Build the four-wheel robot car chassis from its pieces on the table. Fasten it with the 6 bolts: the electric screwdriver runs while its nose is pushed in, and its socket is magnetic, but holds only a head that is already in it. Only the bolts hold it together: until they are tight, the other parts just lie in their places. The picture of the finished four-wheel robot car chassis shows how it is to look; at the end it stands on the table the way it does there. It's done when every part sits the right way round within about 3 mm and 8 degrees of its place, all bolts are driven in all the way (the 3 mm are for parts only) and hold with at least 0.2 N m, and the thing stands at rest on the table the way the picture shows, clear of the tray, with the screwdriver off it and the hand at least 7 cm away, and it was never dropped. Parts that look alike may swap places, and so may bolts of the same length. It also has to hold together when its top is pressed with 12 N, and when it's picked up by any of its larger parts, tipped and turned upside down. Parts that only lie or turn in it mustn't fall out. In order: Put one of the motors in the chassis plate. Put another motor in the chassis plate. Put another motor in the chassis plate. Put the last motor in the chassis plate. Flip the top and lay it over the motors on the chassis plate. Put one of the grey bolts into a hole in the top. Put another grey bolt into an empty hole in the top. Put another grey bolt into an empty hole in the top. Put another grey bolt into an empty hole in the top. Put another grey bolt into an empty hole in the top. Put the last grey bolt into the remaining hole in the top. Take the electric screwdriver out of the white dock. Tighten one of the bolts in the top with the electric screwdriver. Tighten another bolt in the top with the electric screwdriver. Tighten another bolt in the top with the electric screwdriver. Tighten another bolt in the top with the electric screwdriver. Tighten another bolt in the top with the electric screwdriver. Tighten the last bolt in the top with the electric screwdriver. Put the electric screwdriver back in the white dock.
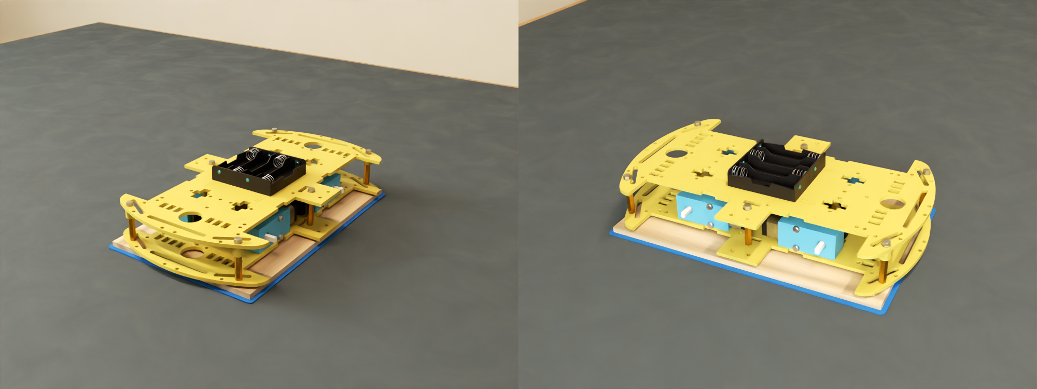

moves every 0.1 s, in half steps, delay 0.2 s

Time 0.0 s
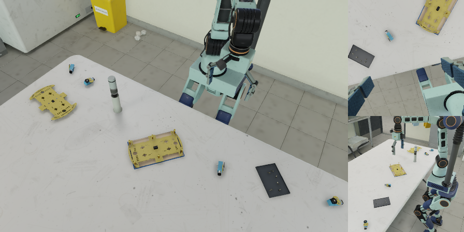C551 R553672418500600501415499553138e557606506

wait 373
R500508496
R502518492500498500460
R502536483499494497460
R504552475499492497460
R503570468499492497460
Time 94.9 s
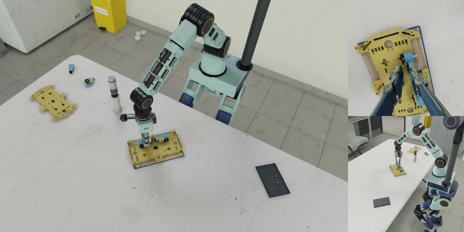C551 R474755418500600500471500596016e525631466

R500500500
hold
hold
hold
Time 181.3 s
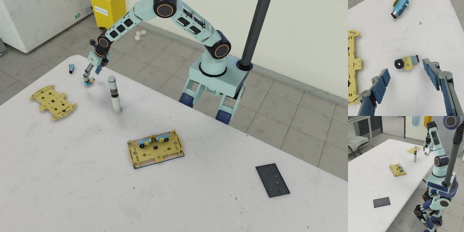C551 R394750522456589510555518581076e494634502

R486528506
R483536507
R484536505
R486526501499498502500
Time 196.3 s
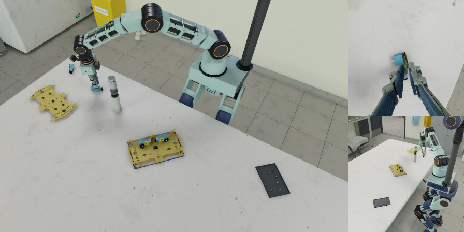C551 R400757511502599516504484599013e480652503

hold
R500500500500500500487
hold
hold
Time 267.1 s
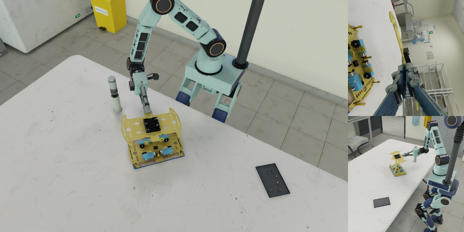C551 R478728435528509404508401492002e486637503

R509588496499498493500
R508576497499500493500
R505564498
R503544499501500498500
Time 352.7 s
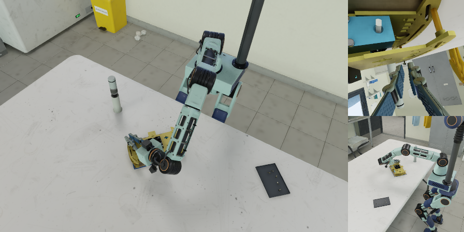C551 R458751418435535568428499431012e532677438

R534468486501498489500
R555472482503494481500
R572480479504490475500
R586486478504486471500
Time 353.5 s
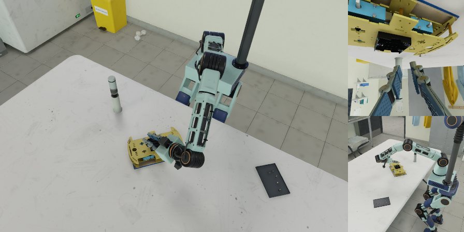C551 R486742410441553561442524422022e541660441

R602506479503480465500
R602510479503480465500
R599510480502480467500
R598512477501478469500
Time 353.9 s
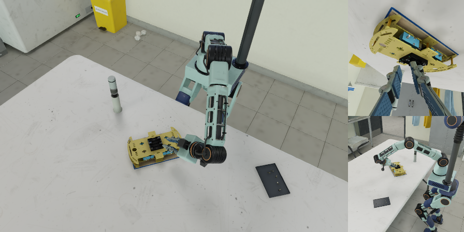C551 R508743405448566554463539416022e546654444

R600512478499476468500
R600510478499476468500
R597508479500476470500
R600512478500474470500
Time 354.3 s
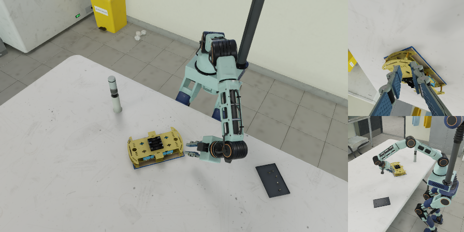C551 R530746400456578545489545411022e550650446

R602512477498472470500
R598510477495472470500
R596510481494472472500
R601510481493472474500
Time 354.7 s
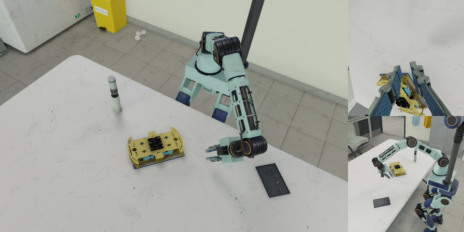C551 R552748395465587535517543411022e553649446

R600508478493470474500
R599508475492470476500
R596508476492470477500
R600510478492468477500
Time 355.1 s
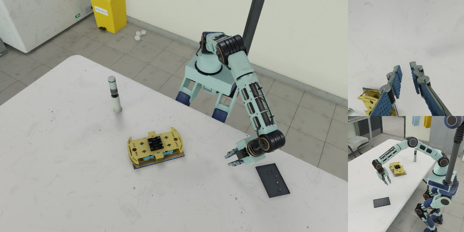C551 R574750390476594524544533417022e557649446

R597510479491468479500
R600512478489468478500
R599510480488468480500
R595510478487468482500
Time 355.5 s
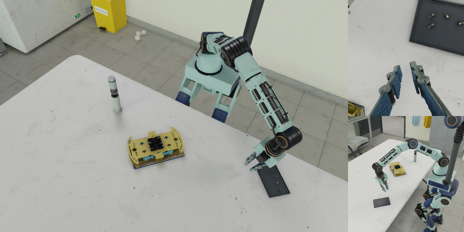C551 R596752386487598513568519429022e562651446

R593514479487470482500
R576516481490476485500
R558514485492482489500
R534512491495488493500
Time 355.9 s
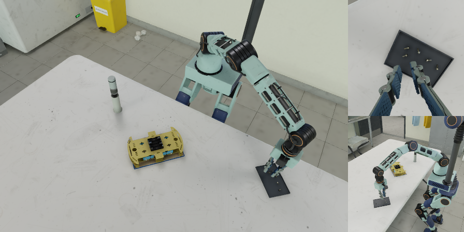C551 R615755381497600503583504445022e567655445

R516510495496494495500
hold
hold
hold
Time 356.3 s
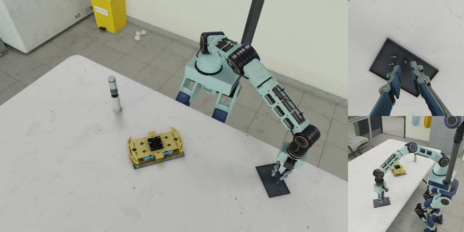C551 R620757380500600500586500450022e569656444

R500500500
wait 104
R500500500500500500489
R500506500
R500512500
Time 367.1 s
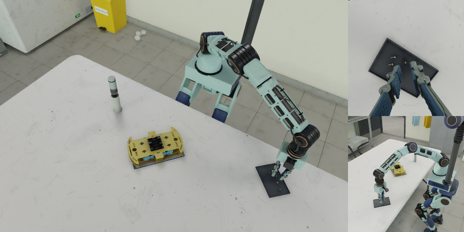C551 R620757380500600500586500449020e568656444

R500520500500498500500
R500524500
R502522501
R503516499
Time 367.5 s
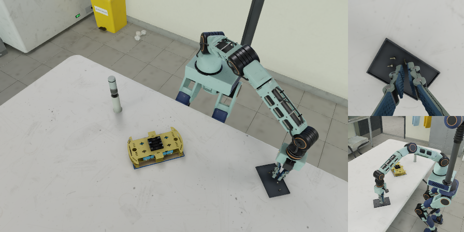C551 R620761380500600500587500450011e569658443

R500512500
R498508499
hold
R498504499500500500495
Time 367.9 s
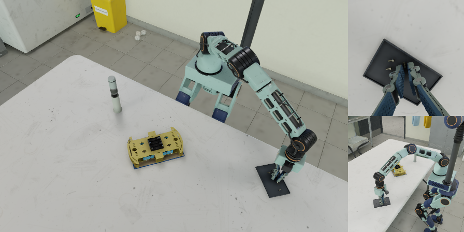C551 R620763380500600500587499450011e569659443

R498504499500500500495
R500504500500500500495
hold
hold
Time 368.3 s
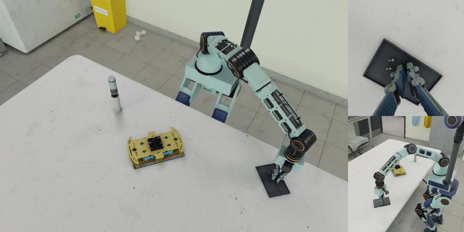C551 R620763380501600499587499450006e569659443

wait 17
R500498500
R499492502
R499480502
R495470502501500503500
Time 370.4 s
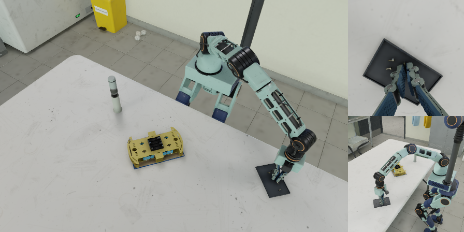C551 R620763380500600500587499450006e569659443

R481468501502504505500
R465470502502510505500
R441476505502516510500
R422482506502518513500
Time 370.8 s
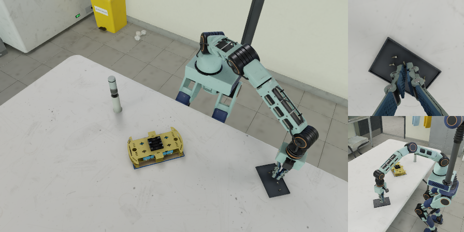C551 R617757380498600500586502448006e567655445

R409490506502522517500
R401496507504524518500
R402496509503524520500
R402494509501524519500
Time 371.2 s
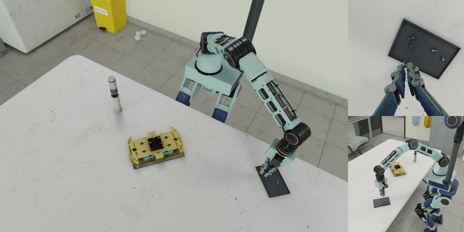C551 R602754382490599502578509438006e564650446

R401492509500526521500
R399496508500526521500
R401496509499524520500
R401494509498522521500
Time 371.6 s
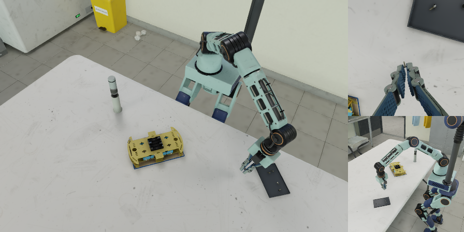C551 R581752384477597506563520425006e559646448

R401492507498522521500
R401494507496524520500
R399494508495524522500
R399494508495522522500
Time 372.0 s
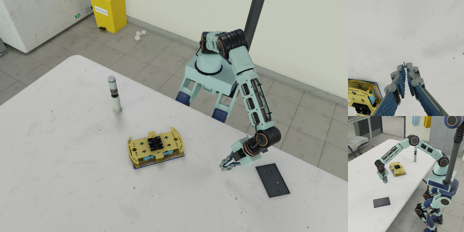C551 R556751385462592511542527413006e555644450

R401496509493520521500
R402496509493520521500
R403496508493520521500
R403496508493520521500
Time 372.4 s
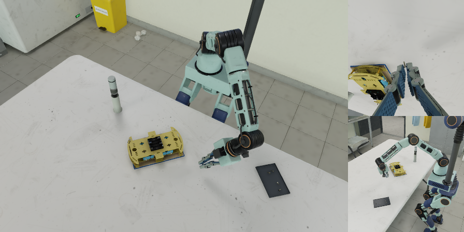C551 R534750387450586514522528407006e552643450

R401494509491520522500
R403492508488520523500
R401492507488520523500
R400494506490518524500
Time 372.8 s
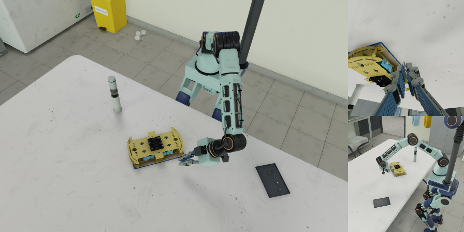C551 R512749389439578517503524403006e550645449

R401496509490518524500
R401494509488516523500
R401494507486516522500
R404498506486514522500
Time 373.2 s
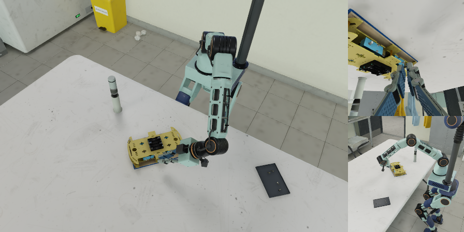C551 R490748391429568521485515402006e547649446

R418504506489512521500
R436508505492510516500
R455512503494506511500
R474512502494502506500
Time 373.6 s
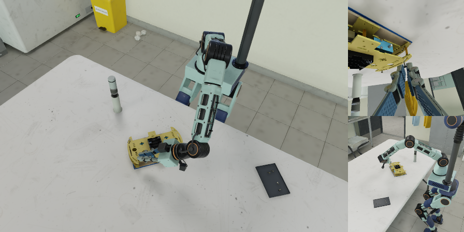C551 R471748392422558523473503404006e543655443

R490512502
R498508499499500502500
R501506498
hold
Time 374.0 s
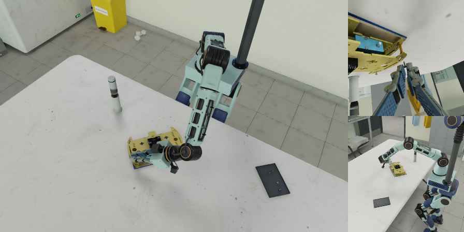C551 R465751393420556523471499404006e542658442

hold
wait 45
R503502499
R503506499
R503508499
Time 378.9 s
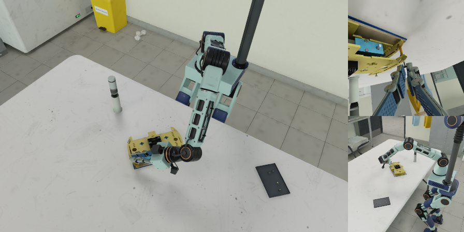C551 R466751392420555523471499404006e543658442

R500506500
R500504500
hold
R497506501
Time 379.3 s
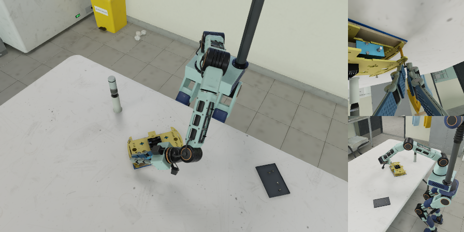C551 R466752392420555523471499404006e543659442

hold
R497506501502500501500
R498502499502500505500
R498504499503500511500
R500504500505500516500
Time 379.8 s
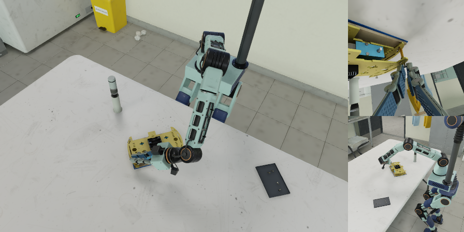C551 R466753393419554524471499404006e543660441

R503504499505500521500
R503504499505500521500
R503504499505500516500
R503504499502500513500
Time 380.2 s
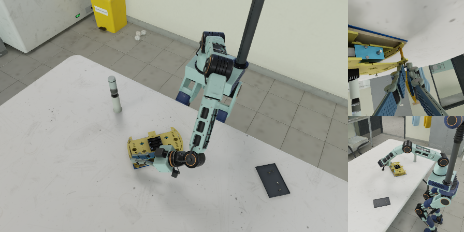C551 R466753392413542526471499404006e548667438

R501502498501500507500
hold
hold
hold
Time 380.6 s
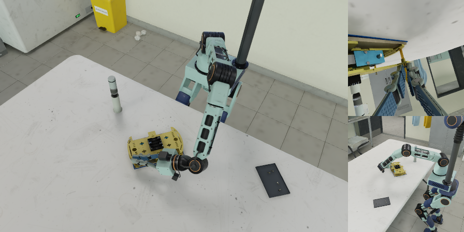C551 R467754392410535527471498404006e550671437

hold
hold
R499500502
R499500502500500500504
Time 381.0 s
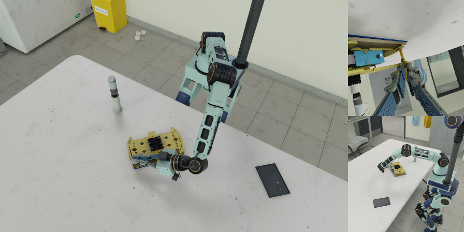C551 R467754392410535527471498404006e550671437

R500500500
hold
hold
hold
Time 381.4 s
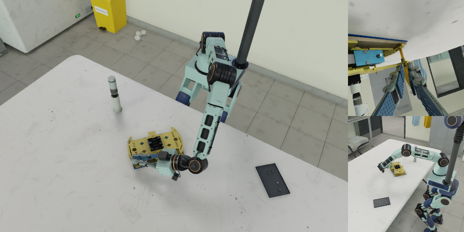C551 R467754392410535527471498404010e550671437

hold
hold
R500500500500500500505
hold
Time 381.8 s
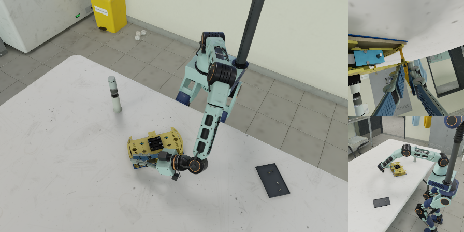C551 R467754392410535527471498404010e550671437

hold
R500500500500500500496
hold
hold
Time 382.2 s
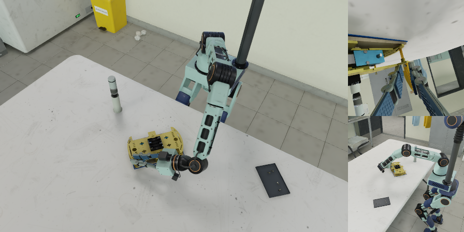C551 R467754392410535527471498404015e550671437

hold
hold
hold
hold
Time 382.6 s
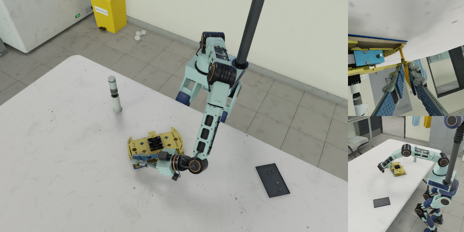C551 R467754392410535527471498404012e550671437

hold
hold
hold
hold
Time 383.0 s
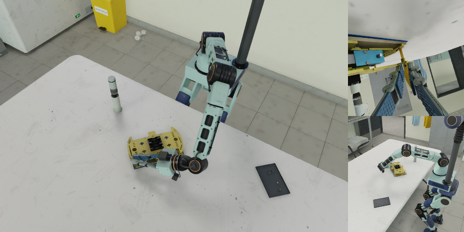C551 R467754392410535527471498404012e550671437

hold
hold
hold
hold
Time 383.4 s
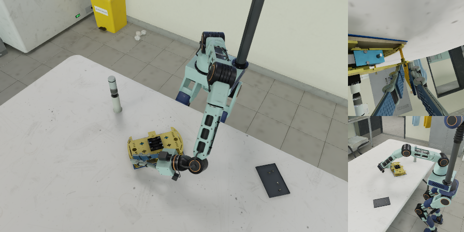C551 R467754392410535527471498404012e550671437

hold
hold
hold
hold
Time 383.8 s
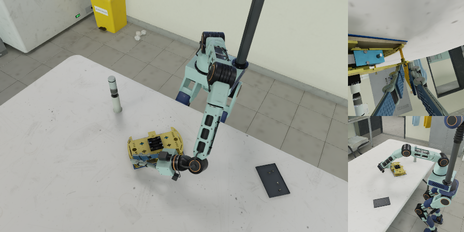C551 R467754392410535527471498404012e550671437

hold
hold
hold
hold
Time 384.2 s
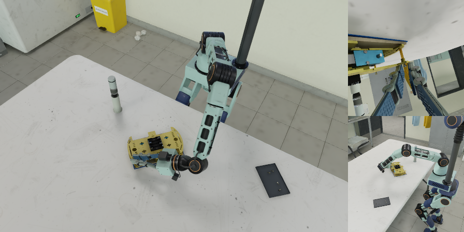C551 R467754392410535527471498404012e550671437

hold
hold
hold
hold
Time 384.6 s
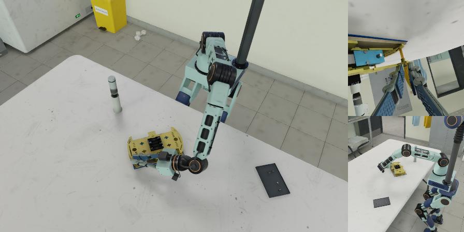C551 R467754392410535527471498404012e550671437

hold
hold
hold
hold
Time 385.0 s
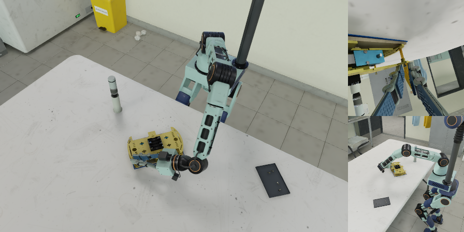C551 R467754392410535527471498404012e550671437

hold
hold
hold
hold
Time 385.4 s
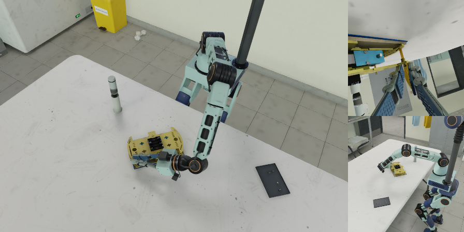C551 R467754392410535527471498404012e550671437

hold
hold
hold
hold
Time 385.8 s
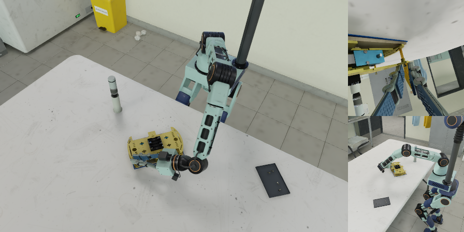C551 R467754392410535527471498404012e550671437

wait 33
R500496500
R501492498
R504482500
R512474499500500500503
R522470496497500496500
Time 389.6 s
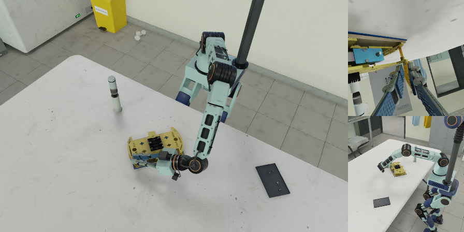C551 R467752392410535527471499404012e550669437

R540474494495502493510
R559478491491504491500
R577488491488504489500
R588500492485506485500
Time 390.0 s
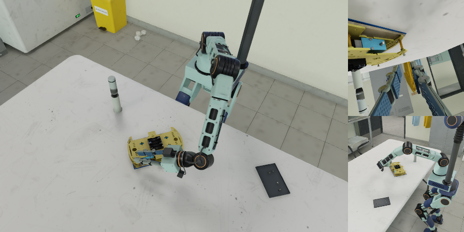C551 R476746391412541526470496405022e553663440

R597506492483508482500
R598508491483508480500
R600508490483508480500
R600508490483510480500
